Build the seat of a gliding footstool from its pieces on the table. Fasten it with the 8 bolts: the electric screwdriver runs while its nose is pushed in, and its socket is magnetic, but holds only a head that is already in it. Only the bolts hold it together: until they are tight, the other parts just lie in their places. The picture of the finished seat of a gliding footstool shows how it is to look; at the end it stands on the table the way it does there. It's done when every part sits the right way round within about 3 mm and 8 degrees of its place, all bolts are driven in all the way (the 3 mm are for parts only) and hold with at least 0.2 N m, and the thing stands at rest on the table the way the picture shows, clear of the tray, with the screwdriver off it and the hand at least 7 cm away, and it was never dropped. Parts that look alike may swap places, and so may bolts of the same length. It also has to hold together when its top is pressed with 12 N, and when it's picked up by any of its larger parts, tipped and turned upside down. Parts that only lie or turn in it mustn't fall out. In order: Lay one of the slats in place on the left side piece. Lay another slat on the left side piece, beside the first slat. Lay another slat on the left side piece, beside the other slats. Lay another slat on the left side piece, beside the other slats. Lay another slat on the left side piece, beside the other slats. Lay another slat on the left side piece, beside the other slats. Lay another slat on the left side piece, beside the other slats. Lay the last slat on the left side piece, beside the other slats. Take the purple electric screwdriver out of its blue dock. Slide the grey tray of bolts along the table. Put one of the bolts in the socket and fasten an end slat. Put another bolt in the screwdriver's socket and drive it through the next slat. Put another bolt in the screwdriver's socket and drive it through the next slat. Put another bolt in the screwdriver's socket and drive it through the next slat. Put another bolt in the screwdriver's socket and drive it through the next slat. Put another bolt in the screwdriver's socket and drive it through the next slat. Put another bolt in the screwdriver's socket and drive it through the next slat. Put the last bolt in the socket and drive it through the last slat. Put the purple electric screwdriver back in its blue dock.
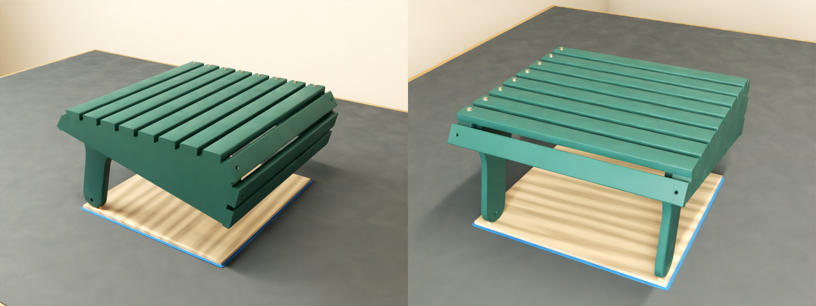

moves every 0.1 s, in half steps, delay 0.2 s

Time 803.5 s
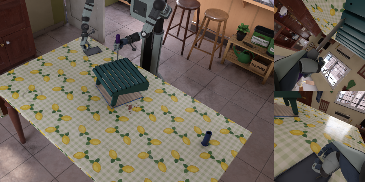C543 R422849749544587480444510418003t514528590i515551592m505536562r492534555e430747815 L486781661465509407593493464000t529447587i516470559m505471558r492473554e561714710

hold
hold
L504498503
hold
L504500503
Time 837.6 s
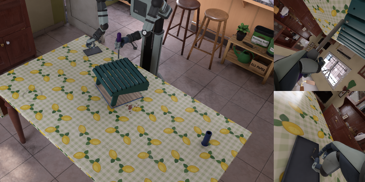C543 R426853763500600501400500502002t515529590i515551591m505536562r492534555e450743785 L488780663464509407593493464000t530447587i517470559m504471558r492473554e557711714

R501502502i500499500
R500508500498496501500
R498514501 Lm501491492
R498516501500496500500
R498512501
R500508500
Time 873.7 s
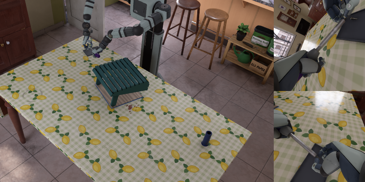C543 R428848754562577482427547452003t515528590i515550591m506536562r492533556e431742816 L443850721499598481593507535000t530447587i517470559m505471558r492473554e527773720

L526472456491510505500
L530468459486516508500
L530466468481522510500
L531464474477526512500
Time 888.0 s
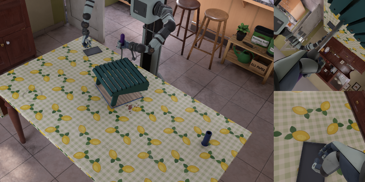C543 R425847759563572471425566501003t515528590i515550591m506536562r492533556e432741814 L485783674402509485515493401000t529447587i516470558m504471558r493473553e583747695

R497494506524530503500 Lr499491490
R496496505525530505500
R497496504523530506500
R499498503524528507500 Lm499491493
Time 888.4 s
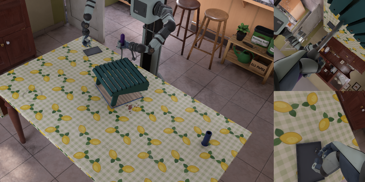C543 R423847760557577470429564529003t515528590i515550591m506536562r492533556e434739809 L485783674402509485515493401000t529447587i516470558m505471558r492473553e583747695

R497498499525528509500
R497496499524528510500
R499496498522528511500
R499498498523530513500
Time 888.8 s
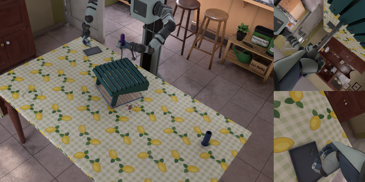C543 R422847760547585474435553554003t515528590i515550591m506536562r492533556e439740800 L485783674402509485515493401000t529447587i516470558m504471558r492473553e583747695

R498500496524530514500
R498500496522528515500
R501500497520528516500 Li502492489
R499500498520528516500 Lm501491492
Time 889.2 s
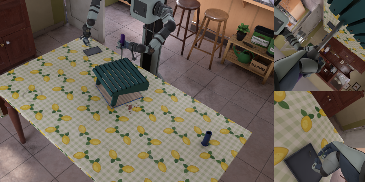C543 R421847760534592480445537575003t515528590i515550591m506536562r492533556e445743791 L485783674402509485515493401000t529447587i516470558m504471558r492473553e583747695

R499500498518528517500 L502508504
R502502499518528517500
R502504499518528520500
R502504499515526519500
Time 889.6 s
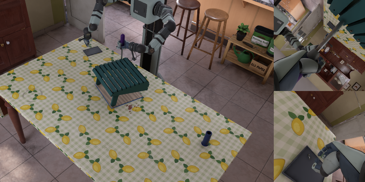C543 R420847759521597487456521587003t515528590i515550591m506536562r492533556e452750782 L485783674402509485515493401000t530447587i517470558m505471558r492473553e583747695

R502504499513522516500 L504508503
R500508500509518513500
R500516500507512510500
R502522504 Lm499491492
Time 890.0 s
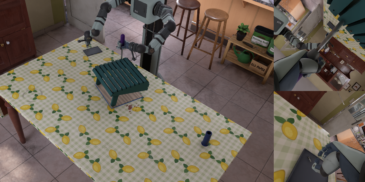C543 R420848759505600497474504597003t515528590i515550591m506536562r492533556e462761775 L485783674402509485515493401000t530447587i517470558m505471558r492473553e583747695

R504524503501502502500 L502508504
R502516504
hold
Li501492490
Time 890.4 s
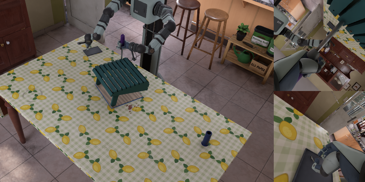C543 R420852758500600500480500598003t515528590i515550591m506536562r492533556e466770774 L485783674402509485515493401000t530447587i517470558m504471558r492473553e583747695

R500498504
L502508504
hold
hold
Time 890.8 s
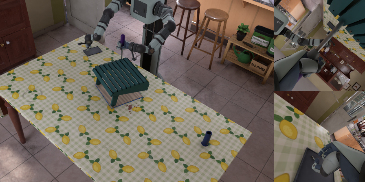C543 R420853758500600500480500598003t515528590i515550591m506536562r492533556e466771774 L485783674402509485515493401000t530447587i517470559m504471558r492473553e583747695

hold
hold
L502508504m501491493
hold
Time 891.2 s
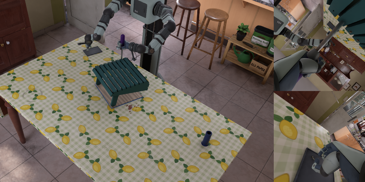C543 R420853758500600500480500598003t515528590i515550591m506536562r492533556e466771774 L485783674402509485515493401000t530447587i517470559m504471558r492473553e583747695

Li501492489
hold
hold
L504508503r499491491
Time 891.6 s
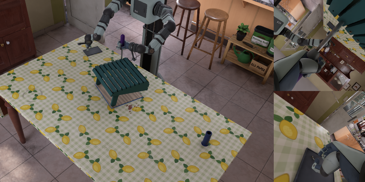C543 R420853758500600500480500598003t515528590i515550591m506536562r492533556e466771774 L485784674402509485515493401000t530447587i517470559m505471558r492473553e582747695

hold
hold
Lm499491492
hold
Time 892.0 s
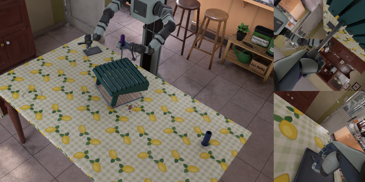C543 R420853758500600500480500598003t515528590i515550591m506536562r492533556e466771774 L485784674402509485515493401000t530447587i517470558m505471558r492473553e582747695

hold
Lr500491491
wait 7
Lm501491493
hold
hold
Li501492490
L502508504
hold
hold
hold
Lm499491492
hold
Lr499492490
R500500504t500501500
R501506506500502500500t500503499i500498499r500500499
R502512508500504500500t501506497i501495497m500500498r500500498
R502514508500504500500t501509496i502491496m500500497r500500497
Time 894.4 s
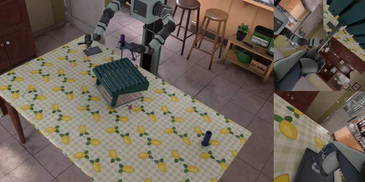C543 R420853758500600500480500598003t515528590i515550591m506536562r492533556e466771774 L485784674402509485515493401000t529447587i516470559m504471558r492473554e582748695

R501514506500504500500t500498501i500501501m500500501r500500501
R500512504i499504503
R502510504
R500506504 Lm501491492
